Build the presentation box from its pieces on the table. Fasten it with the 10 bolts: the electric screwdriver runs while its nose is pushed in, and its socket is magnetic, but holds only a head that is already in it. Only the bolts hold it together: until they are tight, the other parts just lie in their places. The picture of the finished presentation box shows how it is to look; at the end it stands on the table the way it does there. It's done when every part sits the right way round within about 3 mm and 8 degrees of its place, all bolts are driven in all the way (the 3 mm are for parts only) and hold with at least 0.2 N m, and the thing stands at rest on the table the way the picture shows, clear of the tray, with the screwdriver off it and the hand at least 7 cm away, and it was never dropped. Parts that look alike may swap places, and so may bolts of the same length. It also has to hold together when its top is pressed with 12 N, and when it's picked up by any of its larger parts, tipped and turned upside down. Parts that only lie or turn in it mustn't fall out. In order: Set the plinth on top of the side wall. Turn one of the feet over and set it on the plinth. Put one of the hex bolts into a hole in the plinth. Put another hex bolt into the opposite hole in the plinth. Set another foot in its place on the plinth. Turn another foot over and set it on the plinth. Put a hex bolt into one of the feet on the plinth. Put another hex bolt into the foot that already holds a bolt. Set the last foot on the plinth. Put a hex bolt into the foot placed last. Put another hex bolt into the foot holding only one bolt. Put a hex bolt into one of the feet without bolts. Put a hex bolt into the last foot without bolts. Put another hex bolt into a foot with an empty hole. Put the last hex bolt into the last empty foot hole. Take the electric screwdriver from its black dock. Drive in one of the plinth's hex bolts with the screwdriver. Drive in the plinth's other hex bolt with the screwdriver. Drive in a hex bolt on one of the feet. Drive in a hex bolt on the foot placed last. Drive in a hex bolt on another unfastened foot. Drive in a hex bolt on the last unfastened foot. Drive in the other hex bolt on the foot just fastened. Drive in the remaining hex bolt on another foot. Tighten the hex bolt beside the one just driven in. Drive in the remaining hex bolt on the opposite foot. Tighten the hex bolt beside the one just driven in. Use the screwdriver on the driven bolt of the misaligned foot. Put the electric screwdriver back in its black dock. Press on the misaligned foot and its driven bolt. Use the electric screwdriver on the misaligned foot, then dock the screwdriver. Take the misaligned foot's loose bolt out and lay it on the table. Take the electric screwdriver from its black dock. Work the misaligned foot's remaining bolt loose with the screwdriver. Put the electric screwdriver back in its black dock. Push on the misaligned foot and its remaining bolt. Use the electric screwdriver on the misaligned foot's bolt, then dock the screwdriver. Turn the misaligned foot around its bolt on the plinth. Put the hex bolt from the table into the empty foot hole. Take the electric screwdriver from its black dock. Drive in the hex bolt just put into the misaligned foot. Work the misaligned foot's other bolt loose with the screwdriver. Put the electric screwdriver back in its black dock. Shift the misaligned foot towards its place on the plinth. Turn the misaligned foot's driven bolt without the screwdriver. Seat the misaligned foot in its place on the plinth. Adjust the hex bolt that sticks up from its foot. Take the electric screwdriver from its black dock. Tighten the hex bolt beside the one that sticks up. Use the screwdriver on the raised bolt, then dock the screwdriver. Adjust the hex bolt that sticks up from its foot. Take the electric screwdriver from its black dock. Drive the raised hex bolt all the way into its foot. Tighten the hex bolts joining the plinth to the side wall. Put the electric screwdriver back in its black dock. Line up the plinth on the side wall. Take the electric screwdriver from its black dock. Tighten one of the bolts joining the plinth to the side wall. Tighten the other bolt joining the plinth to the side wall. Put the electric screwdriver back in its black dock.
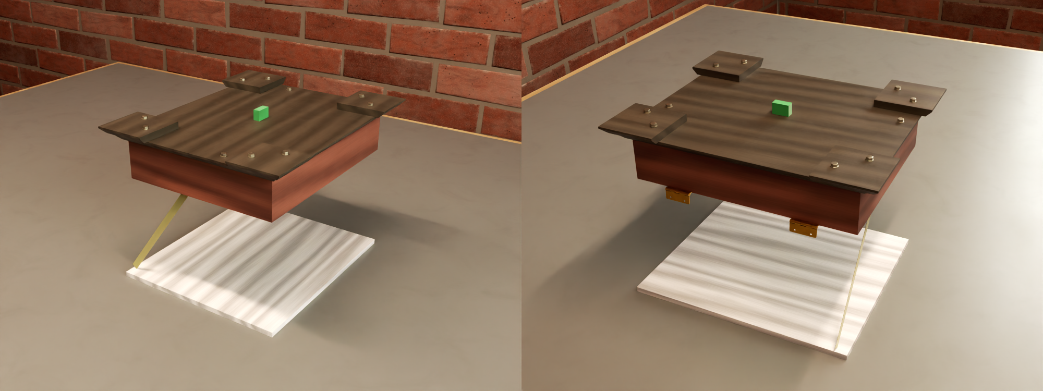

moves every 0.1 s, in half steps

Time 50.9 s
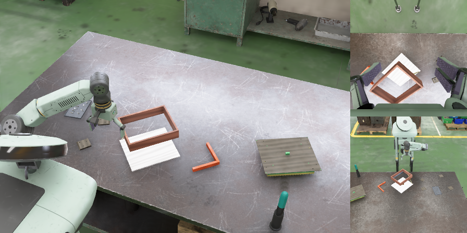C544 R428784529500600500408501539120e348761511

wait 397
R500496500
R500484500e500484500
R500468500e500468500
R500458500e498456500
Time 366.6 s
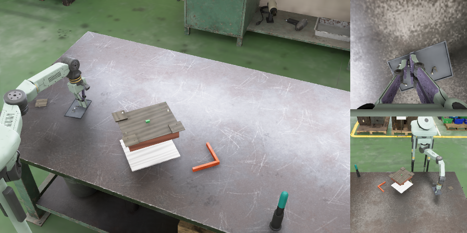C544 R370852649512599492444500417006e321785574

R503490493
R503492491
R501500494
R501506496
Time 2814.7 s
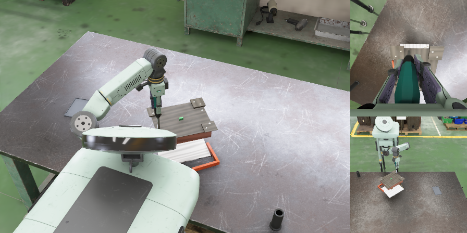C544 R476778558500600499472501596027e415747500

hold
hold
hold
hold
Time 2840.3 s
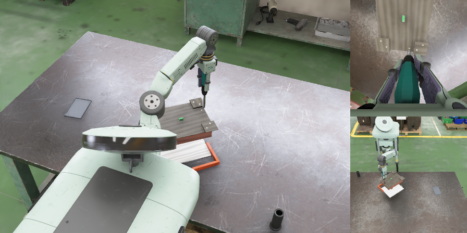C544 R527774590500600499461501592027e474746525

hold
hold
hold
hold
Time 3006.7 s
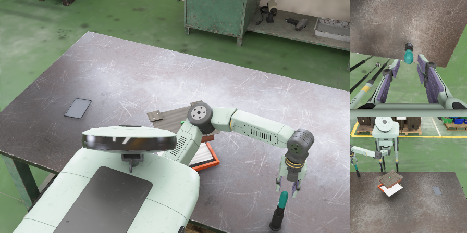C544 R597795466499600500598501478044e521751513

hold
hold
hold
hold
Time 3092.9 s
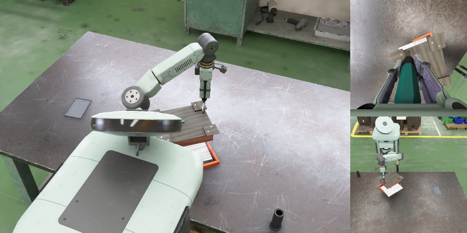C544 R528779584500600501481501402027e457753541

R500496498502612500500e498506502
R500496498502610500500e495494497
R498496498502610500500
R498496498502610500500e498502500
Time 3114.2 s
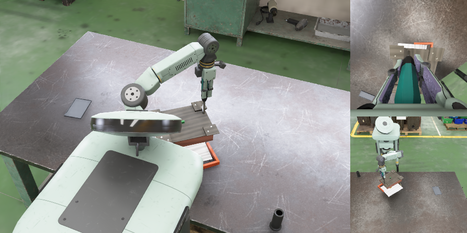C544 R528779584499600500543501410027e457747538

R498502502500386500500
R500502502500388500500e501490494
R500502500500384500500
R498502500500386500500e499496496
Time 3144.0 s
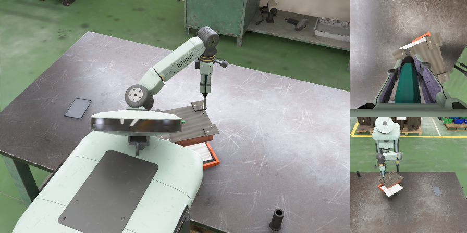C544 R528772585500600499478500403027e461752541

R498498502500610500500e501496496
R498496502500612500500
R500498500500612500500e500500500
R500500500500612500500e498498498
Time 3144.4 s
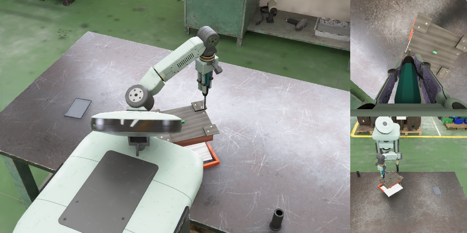C544 R528772585500600499421500439027e461752541

R498500500500610500500
R500502502500606500500e498504500
R500506502500604500500
R500506500500588500500e498502500
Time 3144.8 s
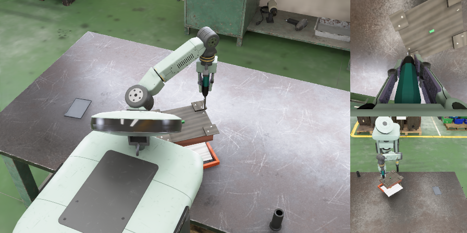C544 R528773586500600499402500519027e461752541

R500502500500562500500
R500500500500538500500
R500500500500516500500
hold
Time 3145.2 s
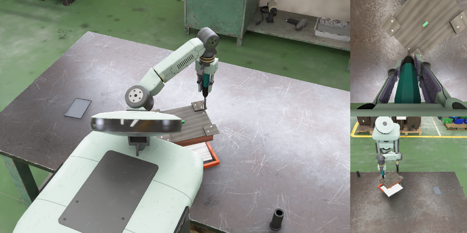C544 R528774586500600499409500542027e461753541

hold
hold
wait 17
R499500496
R497504494
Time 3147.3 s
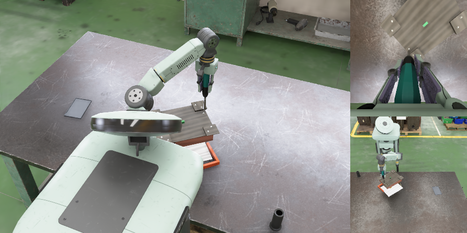C544 R528774586500600499409500541027e461753541

R495508493502502498500
R494510491
R494510491500500498500
R497508494
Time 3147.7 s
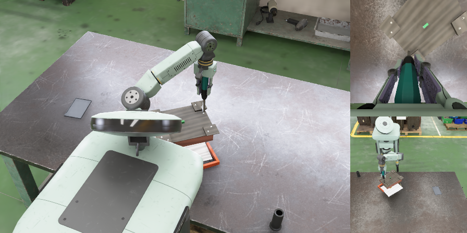C544 R527777584501600500409501542027e457755541

R499506496
R500504498
R500504500e495494495
hold
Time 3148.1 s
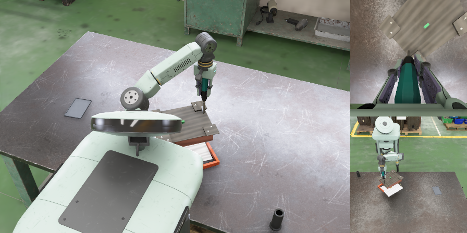C544 R527778584502600500409502542027e456755541

R500502500e494484491
hold
R500500500
hold
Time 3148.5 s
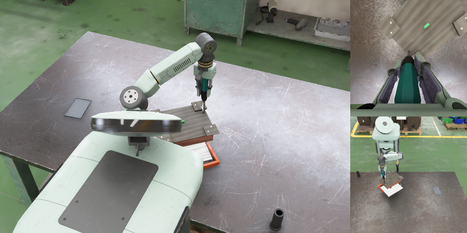C544 R527778584501600500409501542027e456753540

R500500500
hold
hold
hold
hold
R500498500
hold
R500500500
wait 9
R500502500
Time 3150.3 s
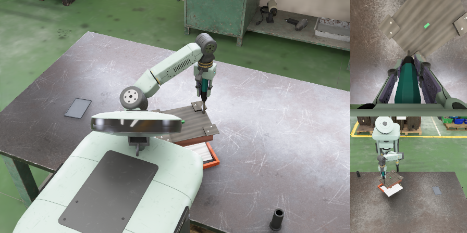C544 R527779584501600500409501542027e456753540

hold
R500502500500496500500
R500502500500458500500e497486492
R502502500500414500500
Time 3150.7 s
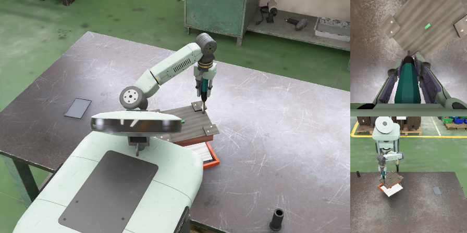C544 R527779584501600500408501539027e455752540

R502502500500388500500
R504502499500386500500
R502502500500384500500
R502502502500384500500
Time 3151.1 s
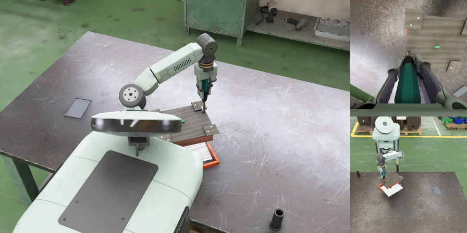C544 R527779584501600501411501455027e455747537

R502502502500382500500
R502502502500382500500e506492497
R502502502500386500500
R501502504500384498500e503506506
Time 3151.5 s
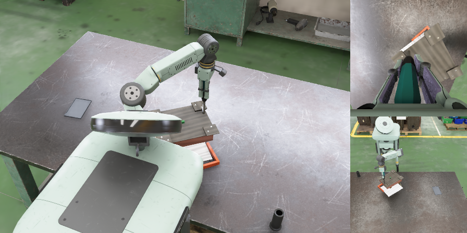C544 R528779584500600501474501403027e456744535

R501502504500384498500
R500502502500382500500e503508506
R500502502500384500500
R498502502500384500500e502496498
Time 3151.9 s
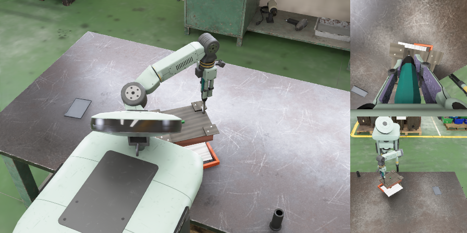C544 R528779584499600501545501411027e457744536

R498502502500384498500e500504502
R498502502500384500500
R498502502500386500500e500506502
R498502500500382500500
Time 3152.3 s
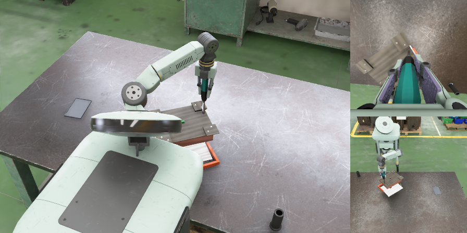C544 R527779585499600499598501482027e457744536

R498502500500384500500e496504501
R498502500500382500500e494504503
R500502498500382500500
R500502498500384500500e494502499
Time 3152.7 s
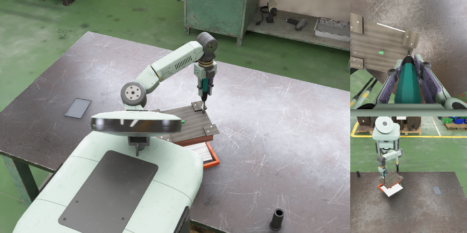C544 R527779585500600498580501560027e456743535

R500502498500384500500e494504499
R500502498500388500500e495512505
R500502498500424500500
hold
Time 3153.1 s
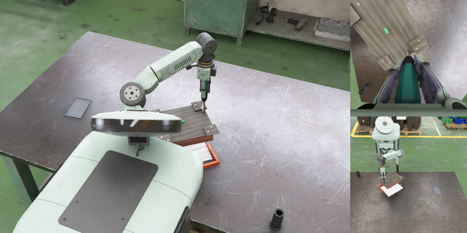C544 R527779584500600499520501598027e456744536

hold
hold
hold
R500502502
R500500500
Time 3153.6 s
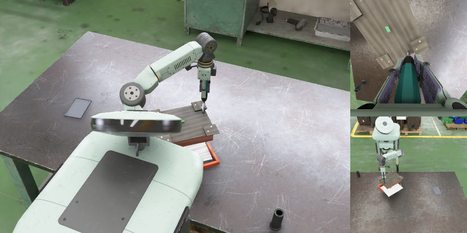C544 R526779585500600499517501599027e456744536

hold
R500500500500500498500
hold
hold
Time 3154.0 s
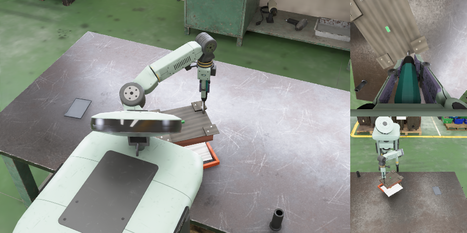C544 R526779585501600499517501599027e455744536

hold
hold
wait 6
R500498500
R500496500
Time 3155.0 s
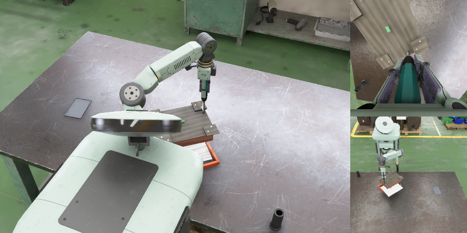C544 R526779585501600499517501599027e456744536

R500494500
R500490500
R500488500
R500488500
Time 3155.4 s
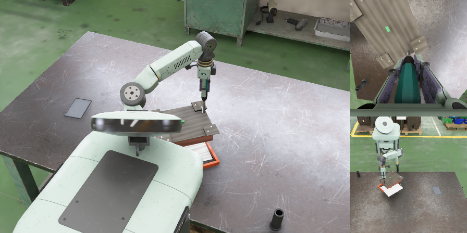C544 R526777585501600498517501599027e456744535

hold
hold
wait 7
R500496498
R500492498
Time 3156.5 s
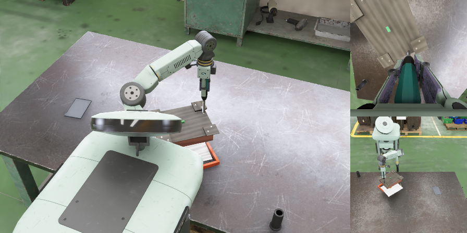C544 R526777585501600498517501599027e456744535

R502484498
R504478499
R508480497500500502500
R511486496502500502500
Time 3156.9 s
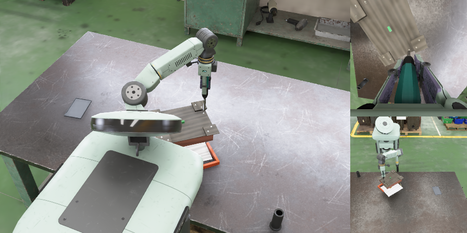C544 R527773584500600498517501599027e458742535

R511496496
R506502497
R502504500
hold
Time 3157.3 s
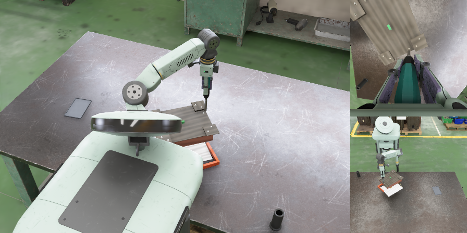C544 R529774584500600499517501599027e458742535

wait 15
R500500498
R498502500
R494504501
R490508504
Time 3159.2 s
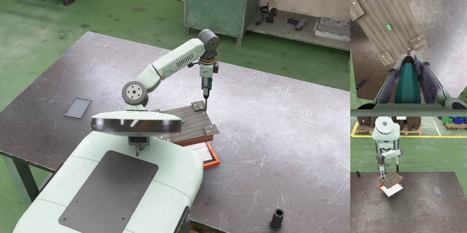C544 R528774584500600499517501599027e458742535

R490510502498500498500
R492510501
R494508501
R496508501
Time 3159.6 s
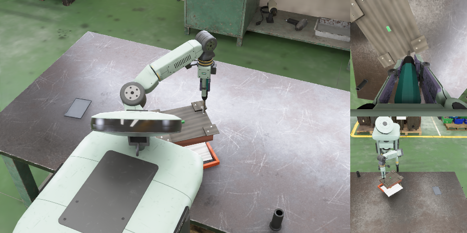C544 R527777584501600498517502599027e456744535

R498506500
R500504500
hold
R500500500
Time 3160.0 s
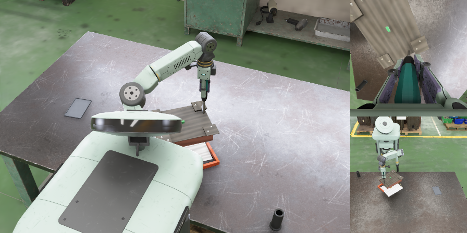C544 R526778584501600498517501599027e455744535

R500500500
R500502500
hold
hold
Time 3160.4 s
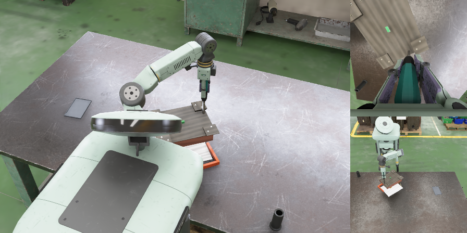C544 R526779585501600498517501599027e455744535

hold
hold
hold
hold
hold
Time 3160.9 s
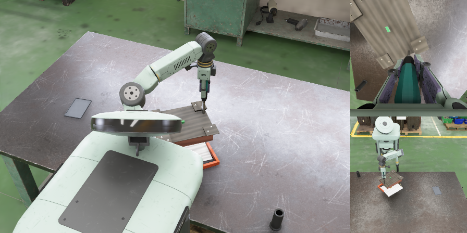C544 R526779585501600498517501599027e455744535

hold
R500500500
hold
hold
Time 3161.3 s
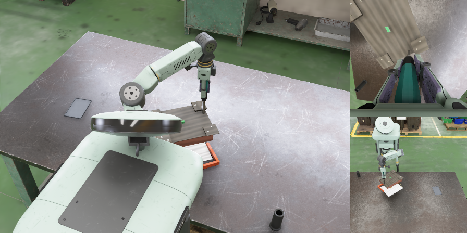C544 R526779585501600499517501599027e455744535

hold
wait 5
R500498500
R502496500500520500500
R502496502500564500500
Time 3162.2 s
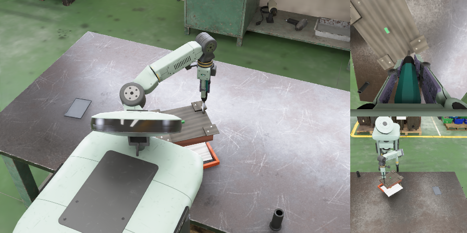C544 R527779585500600498526501596027e456744536

R502496502500600500500
R502496502500614498500e505530519
R502496500500614498500
R502496500500616498500
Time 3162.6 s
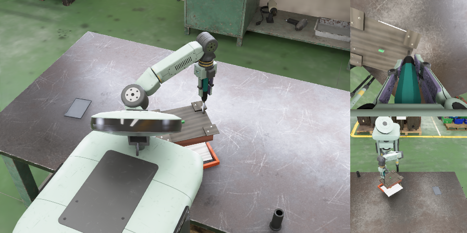C544 R527779585499600498587501548027e457750539

R502496500500616500500
R502498500500616500500
R504498499500616498500
R504496497500614498500e502500498
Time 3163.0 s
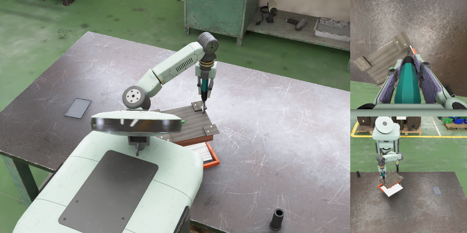C544 R527779585499600499595501469027e458754541

R504498497500614500500
R502498498500614498500
R502496498500614498500e496496499
R502496498500616498500
